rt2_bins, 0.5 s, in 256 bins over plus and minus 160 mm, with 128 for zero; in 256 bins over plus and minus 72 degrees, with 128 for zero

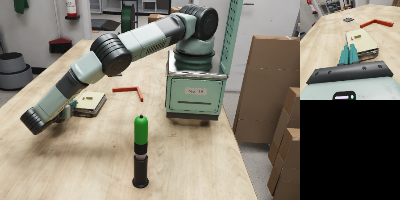R 477 60 54, -17 -96 -24, -99 17 1, 6. Camera 110 936 563, 5 -88 -47, -100 -7 3

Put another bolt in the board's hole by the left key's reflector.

0 128 128 128 128 128 128 206
